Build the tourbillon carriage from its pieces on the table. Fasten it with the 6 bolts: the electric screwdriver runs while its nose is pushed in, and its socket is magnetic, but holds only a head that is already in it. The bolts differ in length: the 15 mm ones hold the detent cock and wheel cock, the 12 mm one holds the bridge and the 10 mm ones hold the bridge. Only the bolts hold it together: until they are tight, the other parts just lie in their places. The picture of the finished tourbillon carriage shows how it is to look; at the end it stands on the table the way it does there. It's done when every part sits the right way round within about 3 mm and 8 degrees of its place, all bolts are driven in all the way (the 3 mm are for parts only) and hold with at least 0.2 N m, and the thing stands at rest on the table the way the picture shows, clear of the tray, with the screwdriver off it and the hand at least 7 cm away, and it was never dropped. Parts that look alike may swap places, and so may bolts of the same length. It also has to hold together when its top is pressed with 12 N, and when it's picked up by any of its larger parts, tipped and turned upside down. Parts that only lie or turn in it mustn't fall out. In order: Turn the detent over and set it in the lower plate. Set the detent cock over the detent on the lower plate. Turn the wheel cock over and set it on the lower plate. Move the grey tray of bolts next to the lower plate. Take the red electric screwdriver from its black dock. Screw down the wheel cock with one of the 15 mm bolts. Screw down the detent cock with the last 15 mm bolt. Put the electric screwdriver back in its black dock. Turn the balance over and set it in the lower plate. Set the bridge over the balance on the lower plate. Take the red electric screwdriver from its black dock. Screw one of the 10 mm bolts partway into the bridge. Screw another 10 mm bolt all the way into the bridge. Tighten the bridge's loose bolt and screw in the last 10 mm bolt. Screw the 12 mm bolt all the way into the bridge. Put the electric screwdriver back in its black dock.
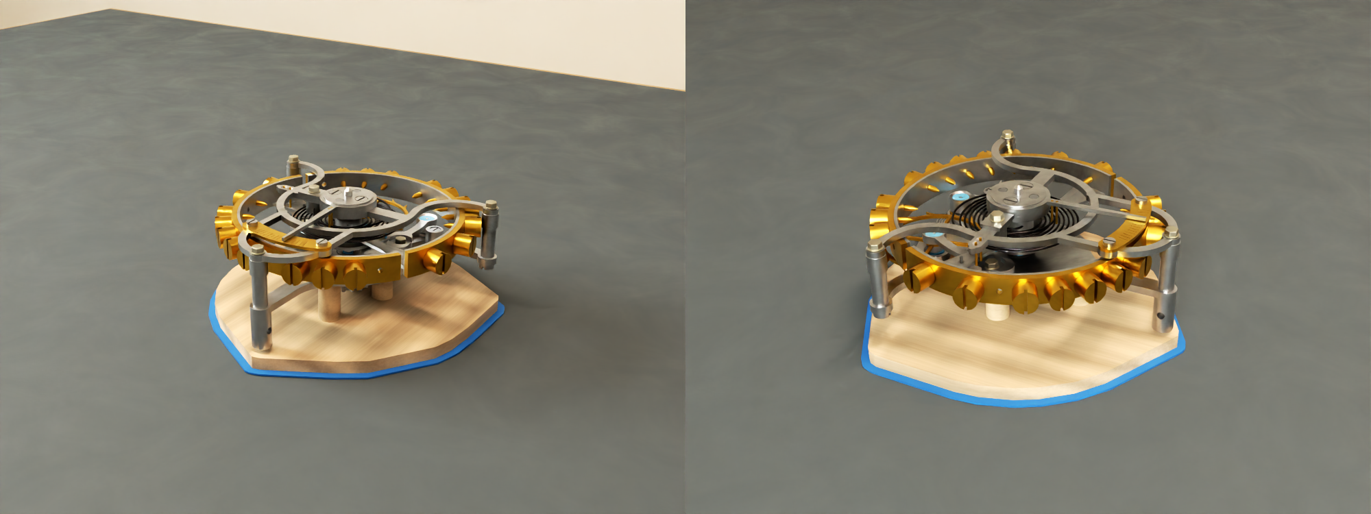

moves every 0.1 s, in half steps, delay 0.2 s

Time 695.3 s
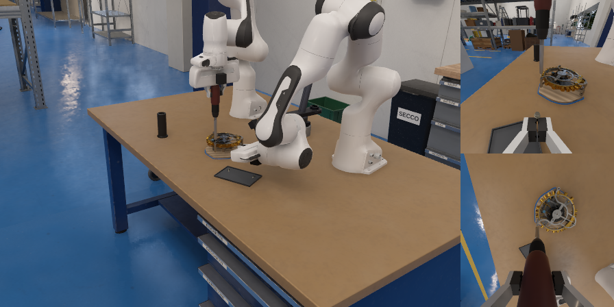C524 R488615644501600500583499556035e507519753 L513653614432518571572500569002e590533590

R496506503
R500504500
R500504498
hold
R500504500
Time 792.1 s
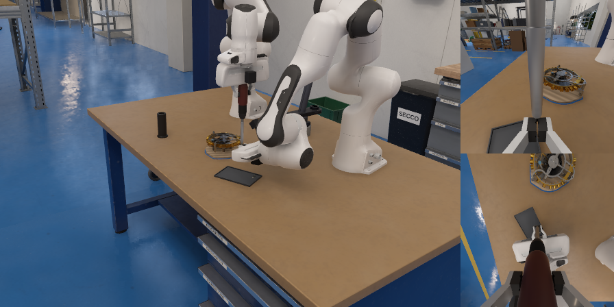C524 R513606615500600500583500556035e508530733 L513653614432518571572501569002e589532591

R500508500 L500498500
R500512500
R500514500
hold
R498510502
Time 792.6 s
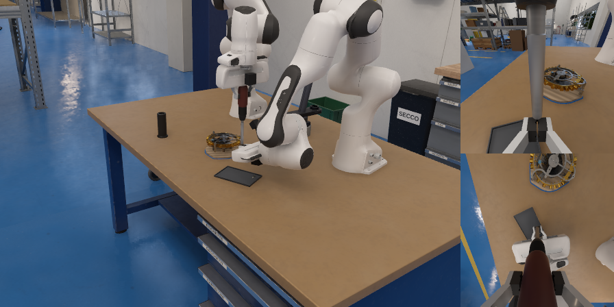C524 R513607615501600500583500556035e508531732 L513653614432518571572501569002e589532591

hold
hold
R500508500
R500506500
R500502500
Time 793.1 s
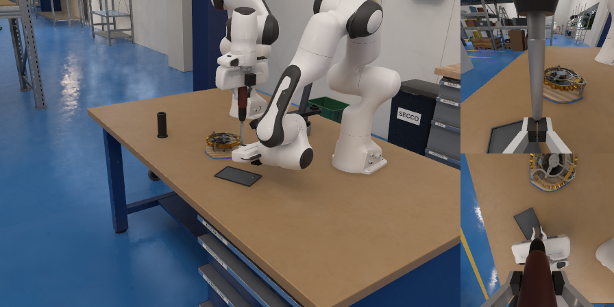C524 R513608615500600500583500556035e508531732 L513653614432518571572501569003e589532591

hold
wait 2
L500498500500500500497
hold
R500504500
hold
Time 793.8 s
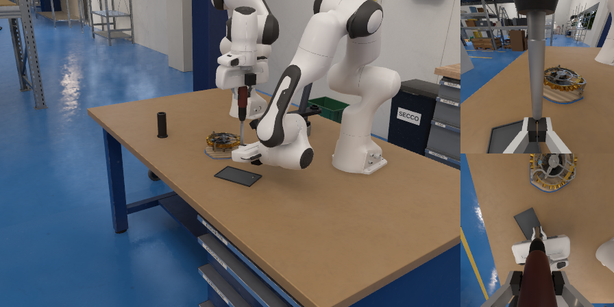C524 R513607615500600500583500556035e508531733 L513653614432518571572501569002e589532591

hold
hold
hold
hold
hold
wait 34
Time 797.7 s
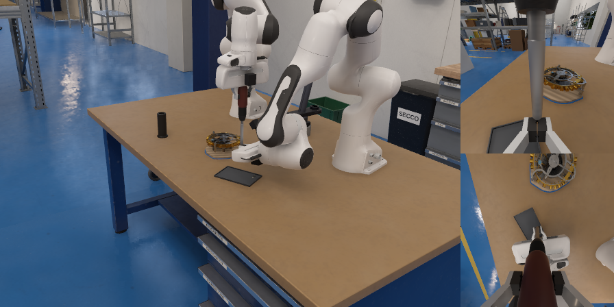C524 R513607615500600500583500556035e508531733 L513653614432518571572501569002e589532591

hold
hold
hold
hold
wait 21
L500498500502500500515
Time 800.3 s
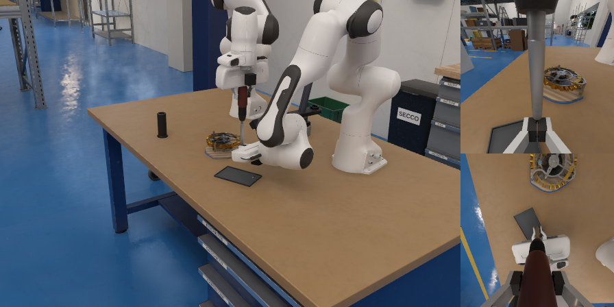C524 R513607615500600500583500556035e508531733 L513653614432518571572501569002e589532591

R500502500 L500498500502500500513
R500500500 L500498500500500500500
R500498500
hold
hold
R500496500
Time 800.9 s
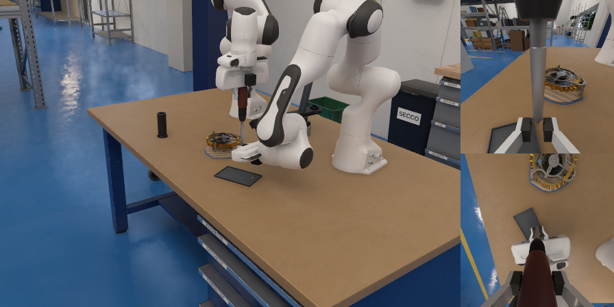C524 R513608615501600500583500556035e508531733 L513653614432518571572500569015e589532591

R500490500
R500482500
R500470500
R500464500
R500472500
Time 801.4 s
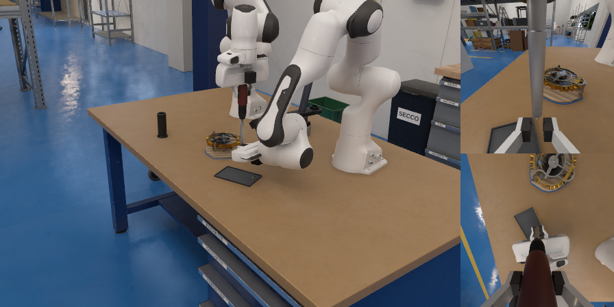C524 R513604615500600500583500556035e508530733 L513653614432518571572500569015e589532591

R502486500
hold
hold
hold
Le493498507
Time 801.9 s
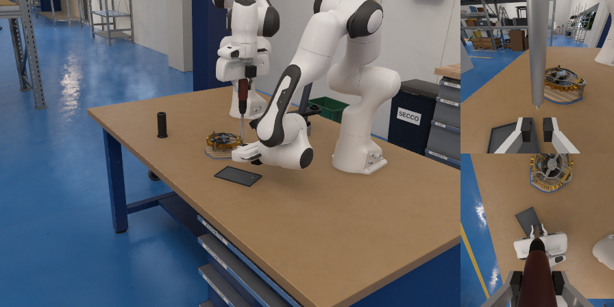C524 R513601615500600500583500556035e509530734 L513653614432518571572500569015e589532591

hold
hold
hold
hold
hold
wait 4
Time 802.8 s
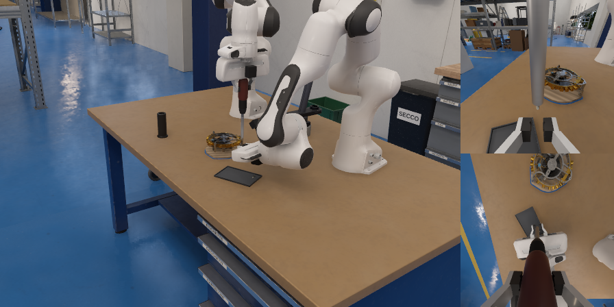C524 R513601615500600500583500556035e509530734 L513653614432518571572500569015e588532592

hold
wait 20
R500500510 L509498492498500500500
R499502525 L519496482492502502500
R502504551 L527500470467506500500
R504508573 L528506464441512499500
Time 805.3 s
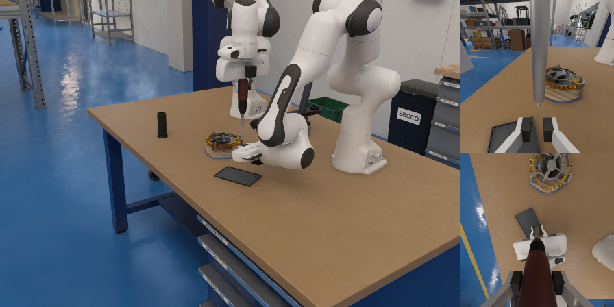C524 R513601617500600500583500556035e509528736 L515653613432519571572502569015e589531593

R505510589 L524510467420522499500
R502512593 L519516472414530497500
R503510597 L513518481411540495500
R505510599 L509520486415544490503
R505512599 L508520488418550486500
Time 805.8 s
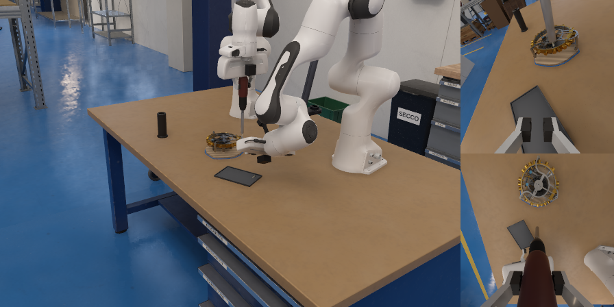C524 R514604639501600499583500556035e516518754 L521656605446562557584539537015e594521609

R504514595 L508520488421554481500
R503516575 L504518491433554479496
R502522553 L502518491443550479500e477504529
R503526534 L502520491451548479500
R503526518 L503524493457546478500e468508533
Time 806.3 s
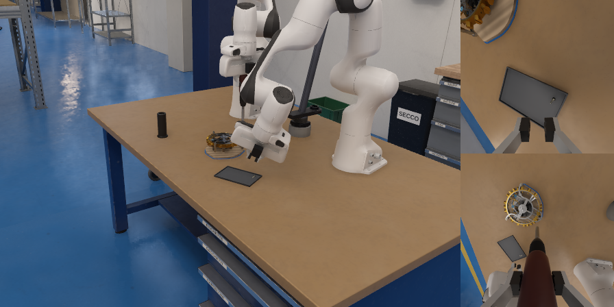C524 R515609660500600499583500556035e525514772 L523661601479594525592528471013e590520618

R501524504 L507530493460544475500e459514541
R500518498 L503532495469536480500
R500508498 L502534498
L500528502
L500516502498500500500
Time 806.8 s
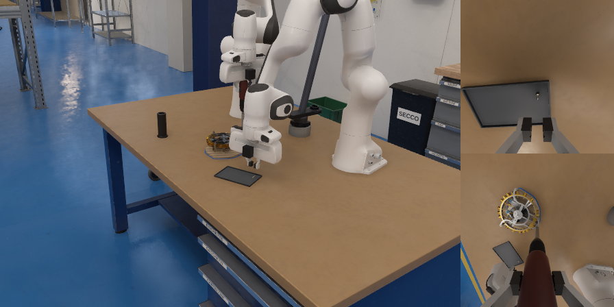C524 R515615662500600500583500556035e524514771 L524668600500600501579500439014e581524625

hold
hold
hold
hold
hold
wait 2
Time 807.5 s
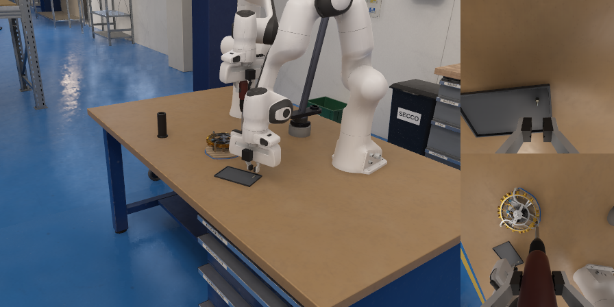C524 R515615662500600500583500556035e524514771 L524670600500600500579500439014e579525625

hold
hold
hold
hold
hold
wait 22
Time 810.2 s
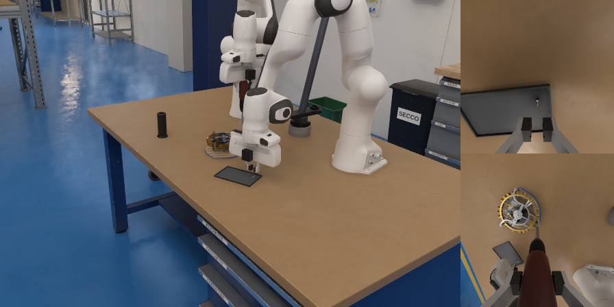C524 R515615662500600500583500556035e524514771 L524670600500600500579500439014e579525625

hold
L500500500500500500495
L500506500500502500500
L500516498500506500500
L500524498500506500500
L498524498500506500500
L498518500
L500514500
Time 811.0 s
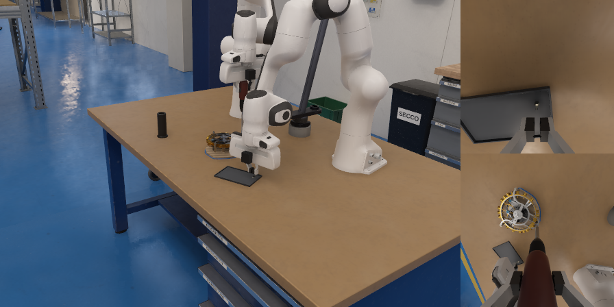C524 R515615662500600500583500556035e524514771 L524673600500600500577500436007e575527624

L500510500
L500510500
hold
L500504500
L500502500
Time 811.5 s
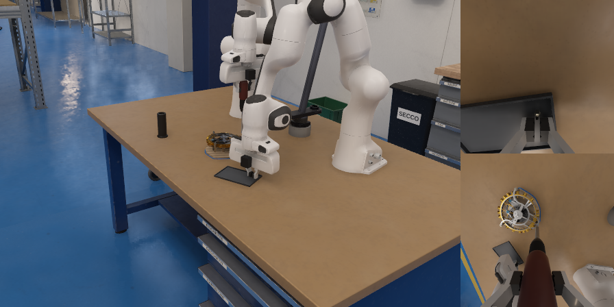C524 R515615662500600500583500556035e524514771 L524677600500600500576500435007e573529623

L502504500502500500497
hold
hold
hold
hold
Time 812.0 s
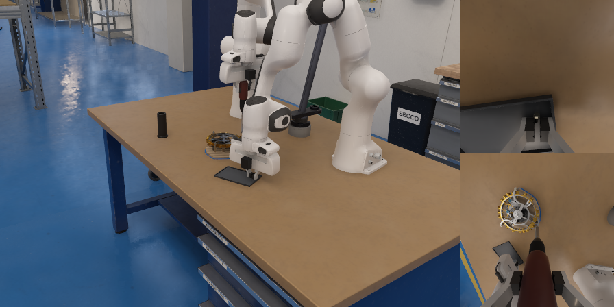C524 R515615662500600500583500556035e524514771 L524677600500600501576500435007e573530622

hold
hold
hold
hold
L500500500500500500497
hold
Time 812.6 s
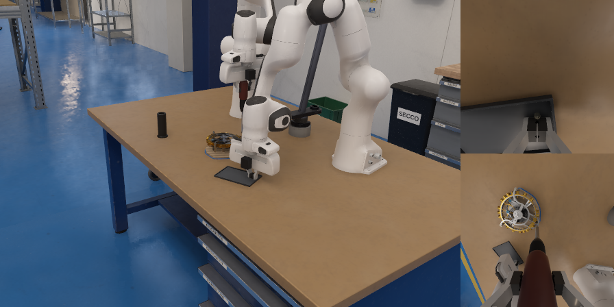C524 R515615662500600500583500556035e524514771 L524677600500600501576500435002e573530622

hold
hold
hold
hold
hold
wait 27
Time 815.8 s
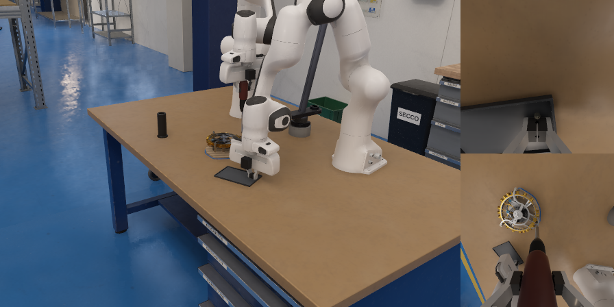C524 R515615662500600500583500556035e524514771 L524677600500600501576500435002e573530622

hold
hold
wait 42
R500502502
R499506504
R499508506
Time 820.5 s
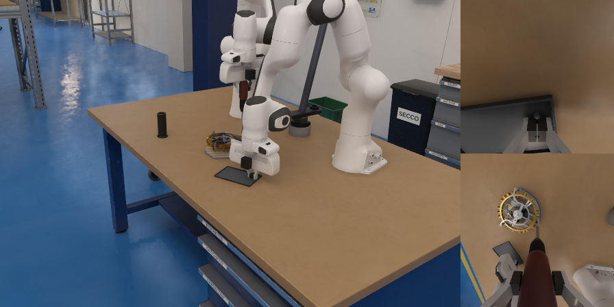C524 R515615662500600500583500556035e524514771 L524677600500600501576500435002e573530622

R500506502
R500504500
R500504500
R500504500
R500504500
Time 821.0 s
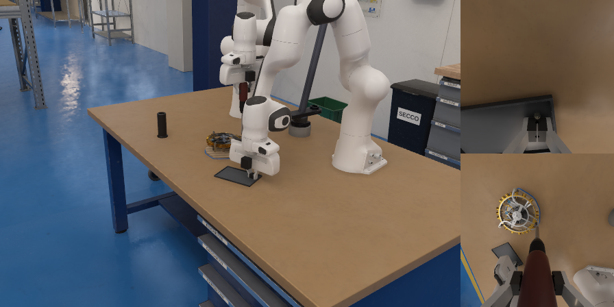C524 R515617663500600500583500556035e524514770 L524677600500600501576500435002e573530622

hold
hold
hold
hold
hold
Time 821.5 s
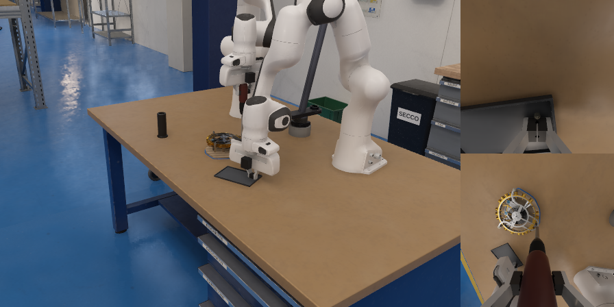C524 R515618663500600500583500556035e524514770 L524677600500600501576500435002e573530622

hold
hold
R500500500
R500506500
R500512500
R500516500
R500518500
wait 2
R500510502
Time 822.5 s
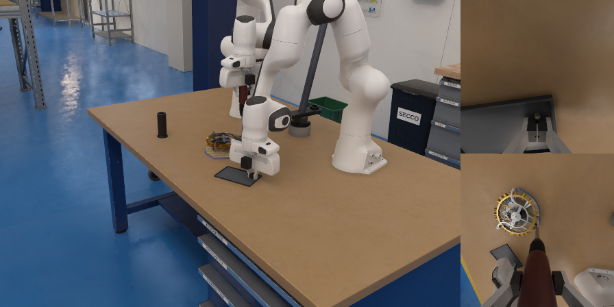C524 R515619663501600500583499556035e523514769 L524677600500600501576500435002e573530622

hold
hold
hold
R500510502
hold
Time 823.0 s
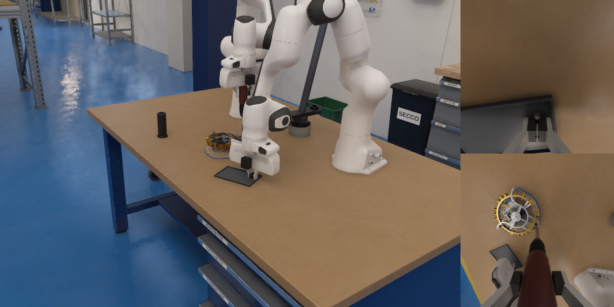C524 R515620663501600500583499556035e523514769 L524677600500600501576500435002e573530622

R500510502
hold
hold
R500510502
hold
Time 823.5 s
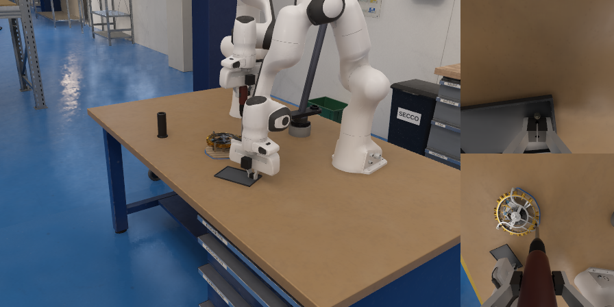C524 R515620663501600500583500556035e523514769 L524677600500600501576500435002e573530622

R500510502
hold
R500510502
hold
R500510502
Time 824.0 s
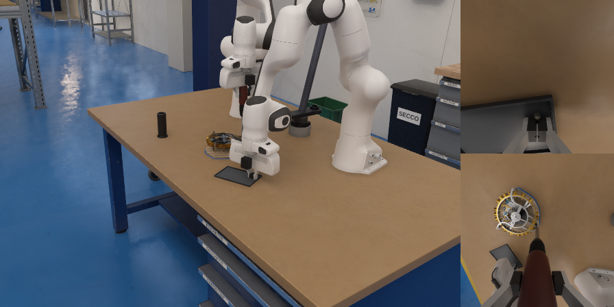C524 R515620663501600500583500556035e523514769 L524677600500600501576500435002e573530622

hold
hold
R500510502
hold
hold
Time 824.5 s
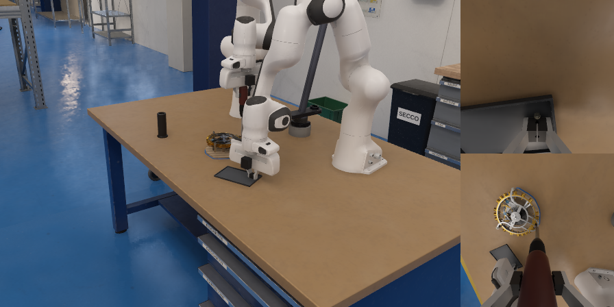C524 R515620663500600500583500556035e523514768 L524677600500600501576500435002e573530622

R500510502
hold
hold
R500510502
hold
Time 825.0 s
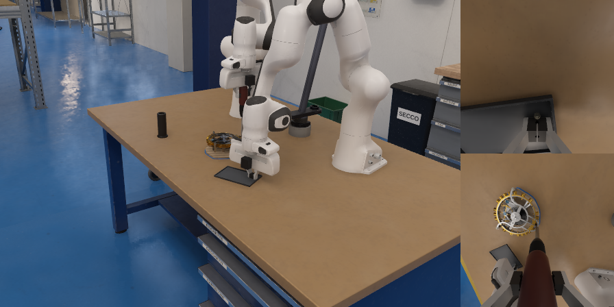C524 R515620663500600500583500556035e523514768 L524677600500600501576500435002e573530622

hold
hold
R500510502
hold
hold
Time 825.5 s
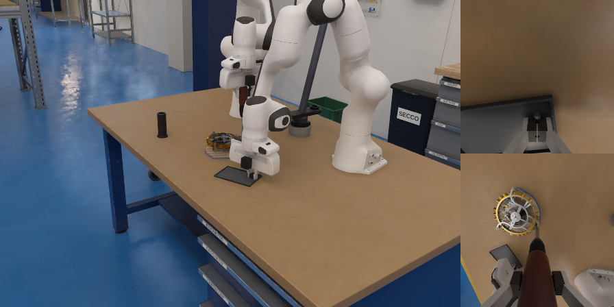C524 R515620663500600500583500556035e523514768 L524677600500600501576500435002e573530622

hold
R500510502
hold
hold
hold
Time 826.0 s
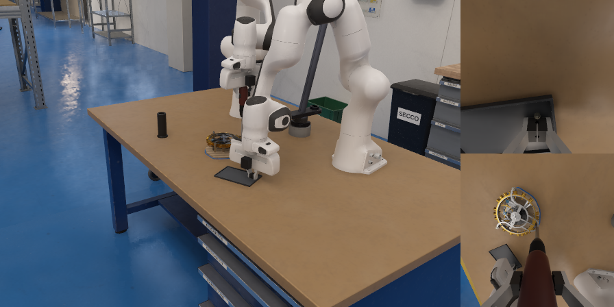C524 R515621663500600500583500556035e523514768 L524677600500600501576500435002e573530622

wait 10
L500498500
R498500502 L500486500
R498488502 L498472500
R498476502 L496450503510486510500
R500464500 L496434503524468520500
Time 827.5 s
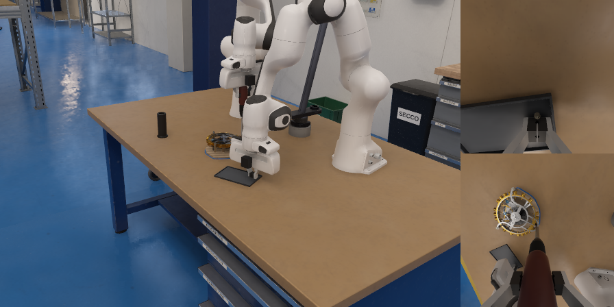C524 R515619663501600500583499556035e524514769 L524675600500600501576501435002e575528623

R501450485 L496440503535458524500
R501448473 L495460507539456521500
R499448464 L498476509542456518500
R496454438 L496476509551452519500
R494460407 L494476511563446520500
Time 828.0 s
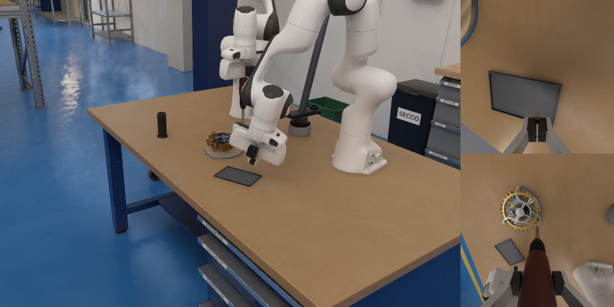C524 R515608659500600500583500556035e524514770 L523662601477594524590530469002e589521617

R492468389 L494476511573444518500
R494468387 L494478511578448515500
R494470389 L494480511584454512500e508516439
R495472391 L493480514587460507500
R494480397 L491480514591466505500
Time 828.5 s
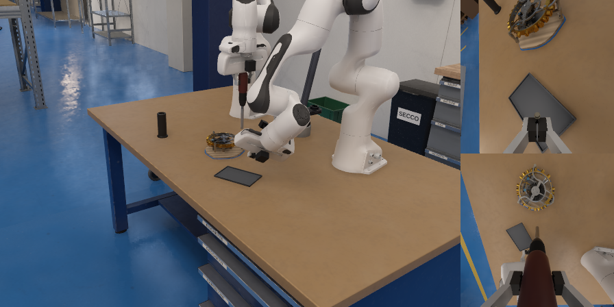C524 R514599632500600500583499556035e513520749 L521657605446563556584540536002e593521609

R495490411 L487480517590474503500
R497510444 L480488524576482501500
R497526474 L470496532553490502500
R499522494 L470502532531496502500
L473502528513498502500
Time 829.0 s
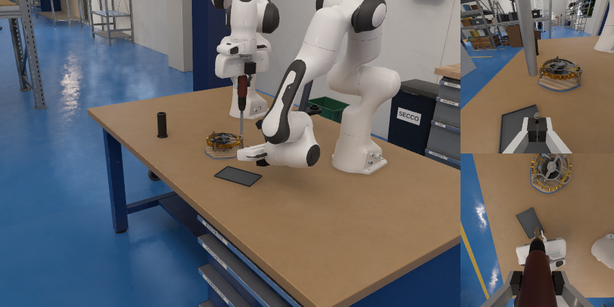C524 R512600614500600500583500556035e508530733 L517653611432519571573504568002e590531592

L485502517
R500496500
hold
L500500500
hold
R500498500
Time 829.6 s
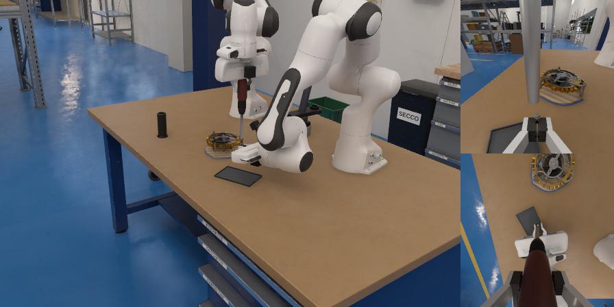C524 R513601614500600500583500556035e508530733 L513653614431514571572500569002e588534590

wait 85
R500502500
R502512502
R503518504
R503518504
R500512502
R500508500
hold
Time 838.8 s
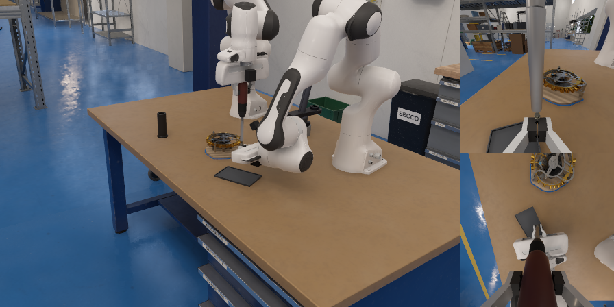C524 R513605614500600500583500556035e508531733 L513653614431514571572500569002e588534590

R500500500
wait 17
R500500500
hold
R500504500
R500506500
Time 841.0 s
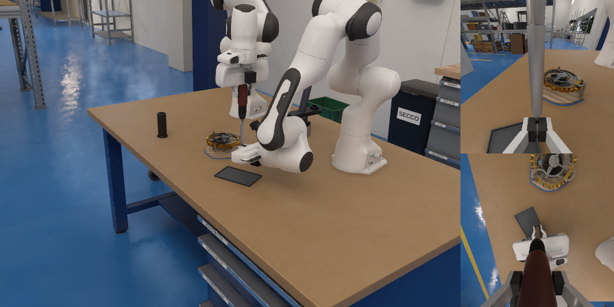C524 R513606614501600500583500556035e508531732 L513653614431514571572500569002e588534590

R500508500
R500508500
R500510500 L498498500
R500512500
R500512500
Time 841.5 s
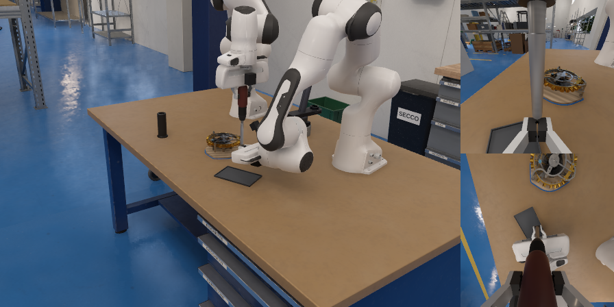C524 R513607614501600500583500556035e507531732 L513654614431514571572500569002e587534590

hold
R500510500
hold
hold
hold
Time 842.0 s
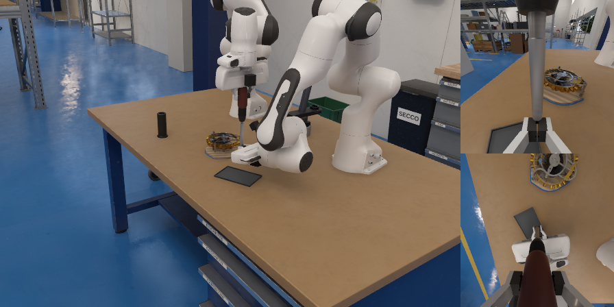C524 R513608614500600500583500556035e507531732 L513654614431515571572500569002e587534590

R500504500
R500502500
hold
R502504502
hold
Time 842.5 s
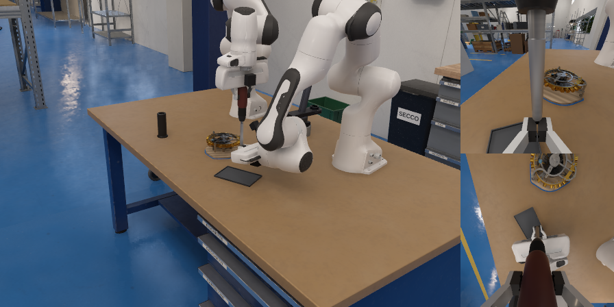C524 R513608614501600500583500556035e507531732 L513654614432514571572500569002e587534590

hold
R500504500
hold
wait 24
L500498500500500500514
R500500500 L500498500500500500512
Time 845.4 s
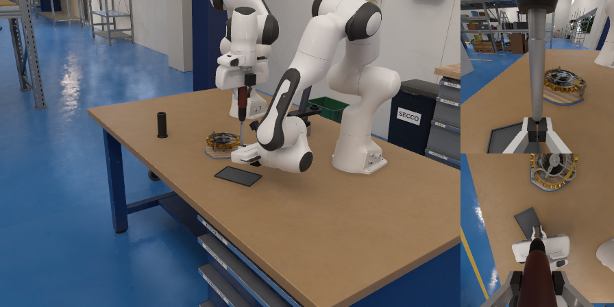C524 R513608614500600500583500556035e507531732 L513654614431514571572500569002e587534590

hold
R500496500
hold
hold
R500492500
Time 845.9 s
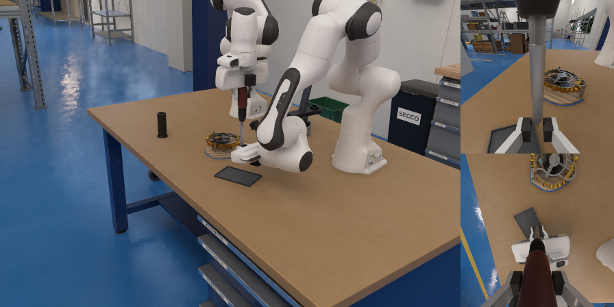C524 R513608614501600500583500556035e507531732 L513653614431514571572500569014e588533590

R500486500
R500476500
R500466500
R500466500
hold
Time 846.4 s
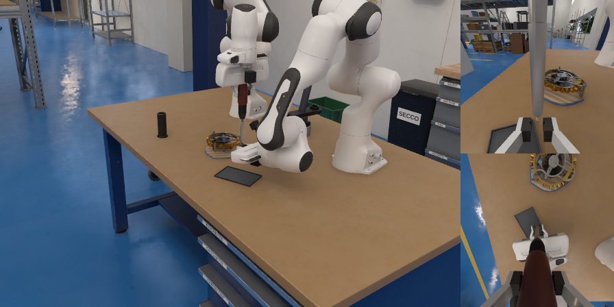C524 R513603614501600500583500556035e508530733 L513653614431514571572500569014e588533590

R500496500
hold
hold
hold
hold
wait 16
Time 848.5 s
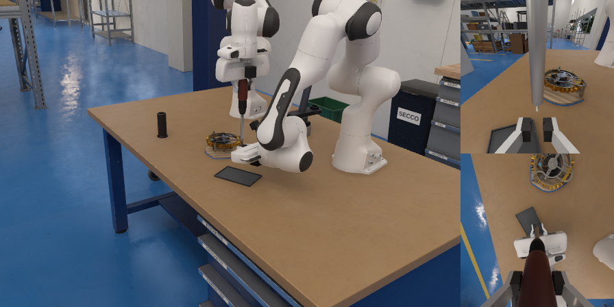C524 R513601614500600500583500556035e508530733 L513653614431514571572500569014e588533590

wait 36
R499498504 L504500499
R495500517 L512498489
R487502535 L522494477
R476504562 L536488456
R466508584 L544484446
R462512597 L535482450
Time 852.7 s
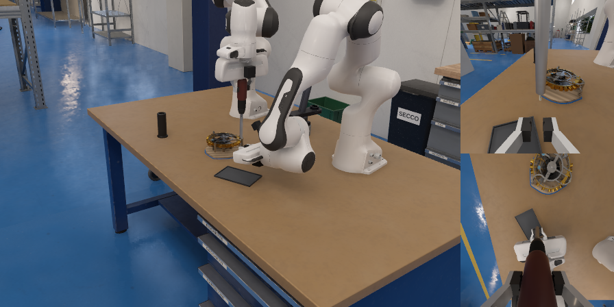C524 R512602618500600500583500556035e508528736 L515653612431514571572500569014e589533590

R461514601 L520484466
R461512603
R462512599
R468522584
R476530562 L500500500
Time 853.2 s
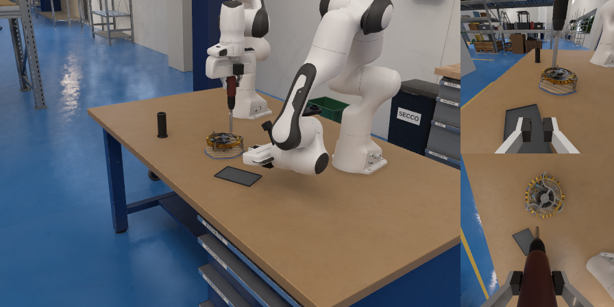C524 R501605645501600499583500556035e516516760 L522649602431514571572500569014e594530590

R488536533
R496532509
R500520500
hold
hold
